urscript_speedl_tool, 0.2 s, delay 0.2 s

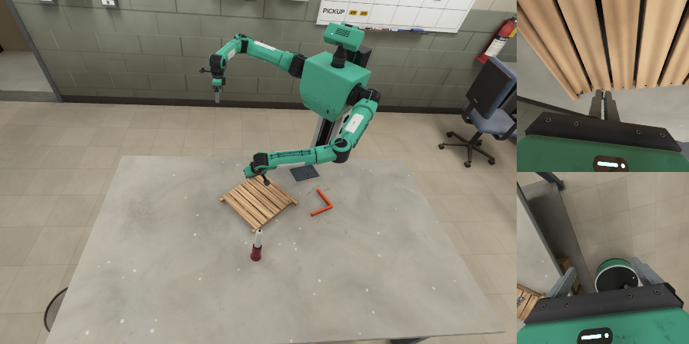R -174 875 1437, 0 100 0, -1 0 100, 106. L 44 1068 966, -17 92 36, -92 -1 -40, 6. Base. Camera 1127, 6 73 68, 100 -8 0

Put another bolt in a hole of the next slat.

speedl(in_tool([0.000, 0.000, 0.000, 0.00, 0.00, 0.00]), a=5) # right
rq_move(9) # right
speedl(in_tool([0.007, 0.002, 0.016, 0.00, 0.00, 0.00]), a=5) # left
rq_move(255) # left
set_base([0.000, 0.000, 0.00])
